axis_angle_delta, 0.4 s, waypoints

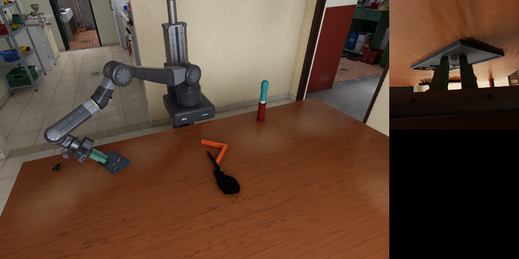R 374 -525 19, 20 72 -67, -96 28 1, 15. Base. Camera 1305 -374 703, -80 25 -55, 33 94 -4

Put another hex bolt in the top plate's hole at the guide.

position: 0.0 -0.1 -0.1; gripper: 0.0
base: 0.0 0.0 0.0
